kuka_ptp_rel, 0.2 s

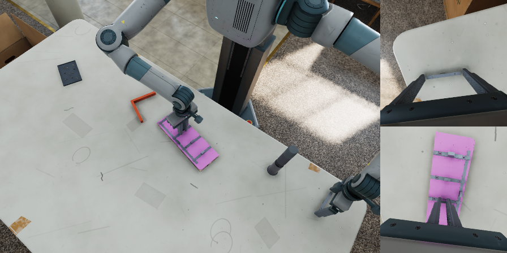R joints 71 13 -102 104 -112 80 18, 472 28 35, 0 0 -100, 98 -21 0, 17. L joints 86 90 -124 91 -91 52 -94, 366 694 21, 0 0 -100, 100 -9 0, 122. Torso joints 754. Base. Camera 888 349 1056, -39 -26 -88, -60 80 3

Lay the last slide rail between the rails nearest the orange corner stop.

R: GRIP(0.0)
L: PTP_REL {A1 -0.08, A2 -0.02, A3 -0.02, A4 -0.01, A5 0.00, A6 -0.10, A7 0.01}
